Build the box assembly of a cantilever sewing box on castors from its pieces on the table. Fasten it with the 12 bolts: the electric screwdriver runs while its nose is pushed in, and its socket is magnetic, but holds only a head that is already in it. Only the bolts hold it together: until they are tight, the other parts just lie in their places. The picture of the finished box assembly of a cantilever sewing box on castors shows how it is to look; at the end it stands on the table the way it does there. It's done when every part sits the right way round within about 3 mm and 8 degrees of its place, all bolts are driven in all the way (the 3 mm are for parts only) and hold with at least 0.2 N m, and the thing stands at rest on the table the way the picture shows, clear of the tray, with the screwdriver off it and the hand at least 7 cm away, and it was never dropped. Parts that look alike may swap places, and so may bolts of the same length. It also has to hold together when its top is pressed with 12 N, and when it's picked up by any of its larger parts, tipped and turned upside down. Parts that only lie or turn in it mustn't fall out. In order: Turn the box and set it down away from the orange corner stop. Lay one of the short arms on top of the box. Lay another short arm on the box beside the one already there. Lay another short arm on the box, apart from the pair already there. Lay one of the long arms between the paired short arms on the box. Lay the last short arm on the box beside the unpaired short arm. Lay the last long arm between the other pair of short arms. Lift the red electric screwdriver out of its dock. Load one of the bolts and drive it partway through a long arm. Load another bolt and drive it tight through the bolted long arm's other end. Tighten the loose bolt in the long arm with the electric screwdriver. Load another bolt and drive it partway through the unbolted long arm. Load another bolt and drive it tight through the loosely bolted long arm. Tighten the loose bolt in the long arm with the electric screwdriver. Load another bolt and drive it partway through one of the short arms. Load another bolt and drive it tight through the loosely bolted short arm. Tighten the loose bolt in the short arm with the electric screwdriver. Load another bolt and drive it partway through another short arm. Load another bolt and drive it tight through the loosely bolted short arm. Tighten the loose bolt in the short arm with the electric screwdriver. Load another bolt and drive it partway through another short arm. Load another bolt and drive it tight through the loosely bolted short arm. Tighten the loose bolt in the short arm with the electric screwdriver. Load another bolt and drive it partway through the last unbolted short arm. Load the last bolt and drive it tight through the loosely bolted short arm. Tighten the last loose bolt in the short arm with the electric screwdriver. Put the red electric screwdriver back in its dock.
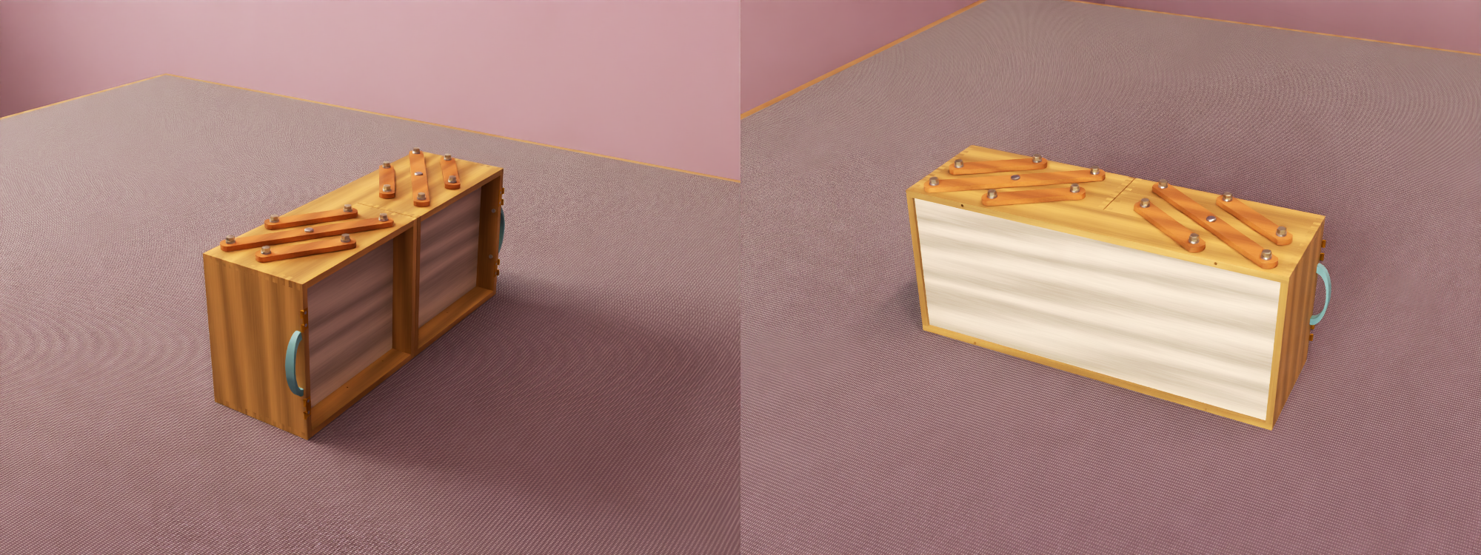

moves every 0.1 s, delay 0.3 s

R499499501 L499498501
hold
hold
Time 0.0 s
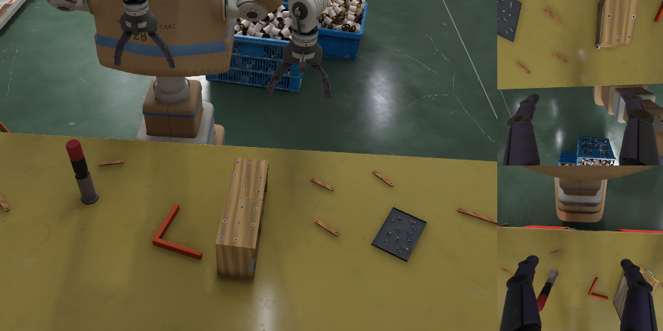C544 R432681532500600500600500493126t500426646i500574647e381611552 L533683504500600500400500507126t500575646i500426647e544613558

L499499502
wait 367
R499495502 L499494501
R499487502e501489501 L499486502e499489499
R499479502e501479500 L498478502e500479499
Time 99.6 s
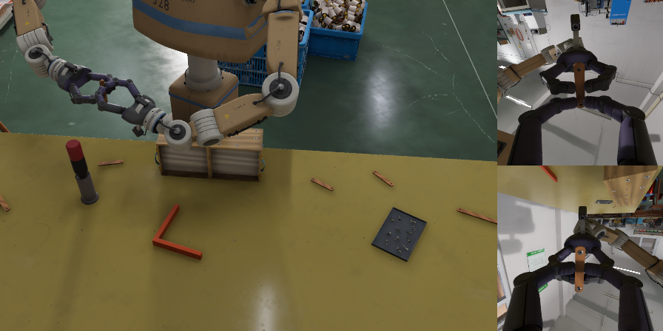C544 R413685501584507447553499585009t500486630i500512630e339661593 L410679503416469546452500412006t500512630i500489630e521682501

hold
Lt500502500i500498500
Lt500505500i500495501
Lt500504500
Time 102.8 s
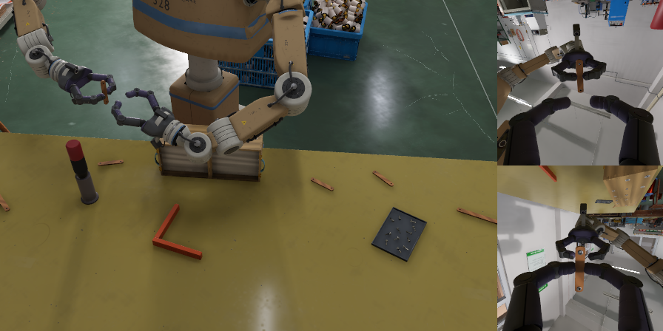C544 R414686501585507447553499585009t500487630i500512630e340661593 L423684496416470545453500412026t500522630i500479631e530682501

B479550527
B479548526
B482541522
B487531517
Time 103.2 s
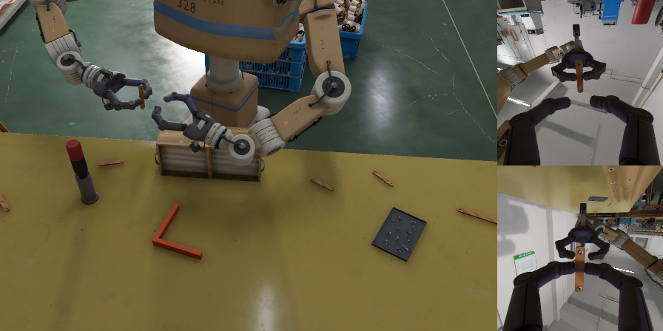C544 R441685496588507453547499588009t500487630i500512630e358661584 L450683492413469539458500409026t500522630i500479631e553682503

B494517509
B497510505
B496515508
B492528515
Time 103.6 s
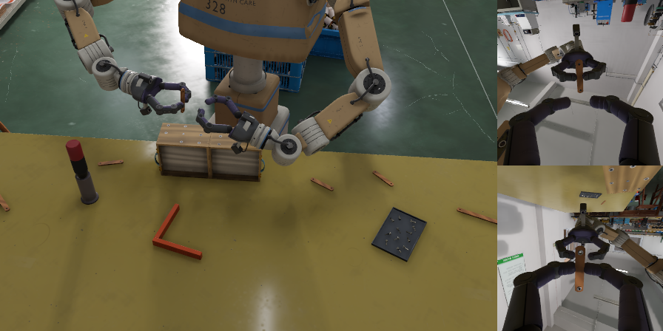C544 R464685493591507458542500591009t500487630i500512630e377661575 L474683490411469534464500407026t500522630i500479631e577682507

R508497501500500501500 B489541521
B487549524
B486553526
B486551526
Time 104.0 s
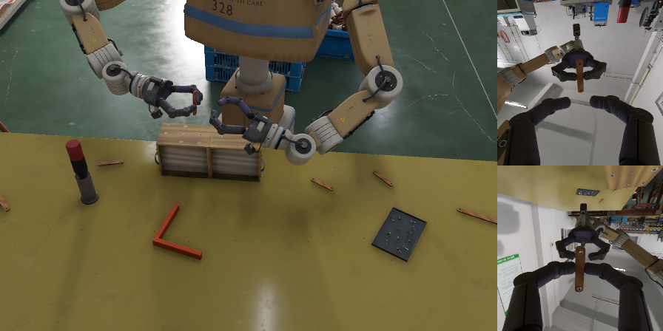C544 R475686491592507461539499592009t500487630i500512630e386661571 L484683488410470532467500406026t500522630i500479631e588682509

B488544523
B491533517
B495520510
Rt500502499
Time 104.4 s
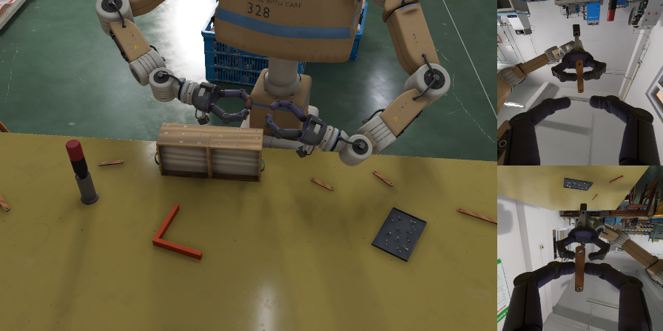C544 R507685487594508468532499595009t500487630i500512630e410661561 L516683485408469525474500403026t500522630i500479631e616682513

hold
hold
hold
Rt500503499i500495498
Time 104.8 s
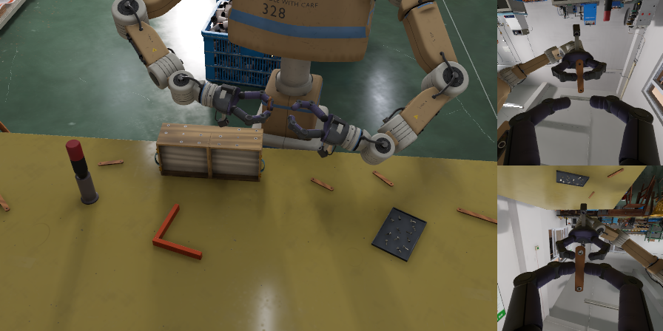C544 R516685486595507470530499595009t500486630i500512630e421661557 L526683484407469523476500403026t500522630i500479631e628682516

hold
hold
hold
hold
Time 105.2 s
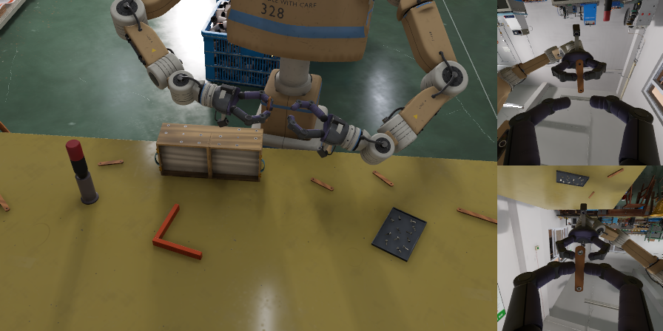C544 R516685487595507470530499595009t500486630i500511630e421661557 L526683484408469522476500403026t500522630i500479631e628682516

hold
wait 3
Rt500504498
hold
hold
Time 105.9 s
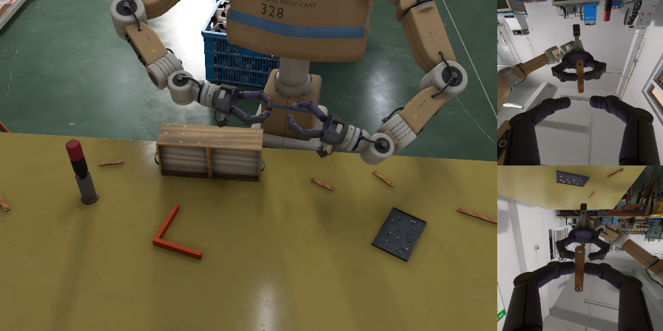C544 R516685487595507470530499595009t500486630i500511630e421661557 L526683484408469523476500403026t500522630i500479631e628682516

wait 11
R499499502501500501500 L502501502499500498500
R497501504501500503500 L504505502497500495500i500499500
R494502505502500505500 L506511503495501490500
R491502506504500506500 L508517504493502485500t500501500
R488504507505500508500 L511522505491502482500
R486506508506501510500 L513526505490502479500i500499500
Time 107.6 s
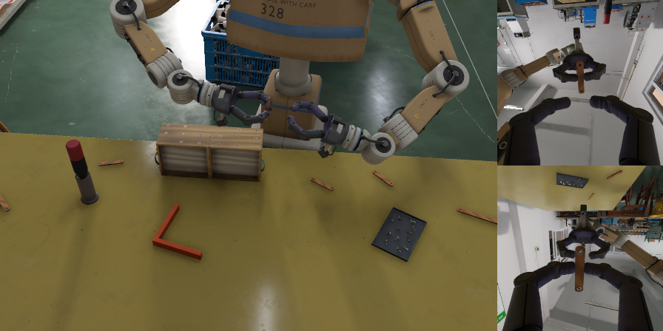C544 R515686487595509470530499595009t500487630i500511630e420660557 L526685485407473523476499403026t500522630i500479631e629681516

R486506508506501510500 L514527506489503478500t500501500
R487505508506500510500 L513527506489503478500t500501500
R486506508506500511500 L512528506489504477500
R486506508506501511500 L512527506490504477500
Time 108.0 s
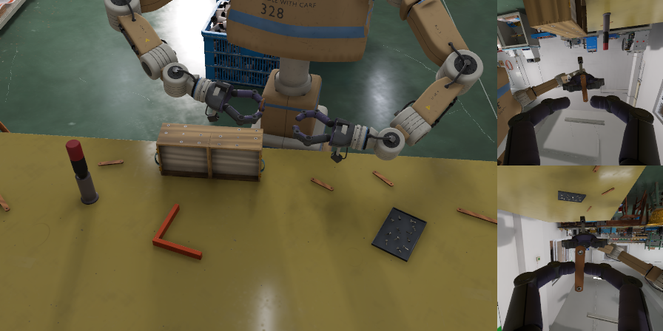C544 R510689489593522470531496595009t500487630i500511630e417655559 L530695486404499527473495404027t500522630i500478631e635671513

R486506508506501510500 L512527506489504477500
R486506508506501510500 L512527506489505478500
R487506508506501511500 L511528506490505478500
R486506508506501511500i500496498 L511529506490505477500
